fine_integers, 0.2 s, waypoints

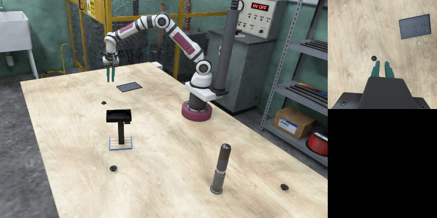R 373 -341 142, 0 -18 -98, -98 21 -4, 14. Camera 830 913 728, -48 -72 -50, -85 52 6
37311,-34129,14237,19010,-23505,2091,1387

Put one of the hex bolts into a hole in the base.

26023,-44787,12237,12902,-27979,882,1387
